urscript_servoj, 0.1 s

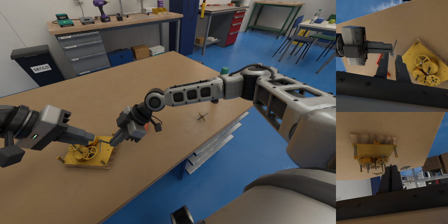R joints 74 37 -94 107 98 -35 147, 401 36 122, 1 77 -64, -100 1 0, 3. L joints 60 50 -57 116 95 -76 -130, 393 95 188, 0 -57 -82, 15 81 -56, 17. Torso joints 383. Base. Head -25 45. Camera 114 -34 498, 64 -30 -71, -42 -91 0
servoj([1.2903, 0.6488, -1.6356, 1.8607, 1.7185, -0.6076, 2.5661]) # right
rq_move(248) # right
servoj([1.0522, 0.8802, -1.0001, 2.0269, 1.6545, -1.3219, -2.2654]) # left
rq_move(217) # left
set_torso([0.383])
set_base([0.000, 0.000, 0.0000])
set_head([-0.4313, 0.7856])

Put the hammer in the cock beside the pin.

rq_move(255) # right
servoj([1.0483, 0.8817, -1.0004, 2.0305, 1.6498, -1.3161, -2.2663]) # left
set_base([0.000, 0.000, 0.0002])
set_head([-0.4293, 0.7854])
